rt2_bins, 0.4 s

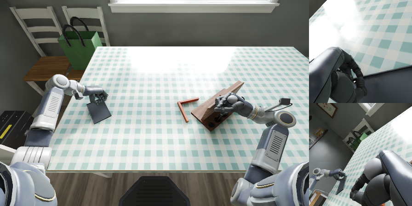R 420 -249 172, -16 98 -7, 99 16 2, 0, tips 16 22 124, 21 27 114, 7 39 74, -10 38 73, -22 37 72. L 550 296 11, -10 -14 -98, -75 67 -2, 0, tips 17 -40 106, 19 -51 108, 7 -44 67, -10 -41 59, -21 -40 54. Base. Head 0 53. Camera 106 1 597, 60 0 -80, 0 -100 0

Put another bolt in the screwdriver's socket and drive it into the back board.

0 126 128 132 128 128 134 255 128 128 128 128 128 128 128 128 128 128 128 128 128 128 128 128 128 128 128 128 128 255 128 128 128 128 128 128 128 128 128 128 128 128 128 128 128 128 128 128 128 128
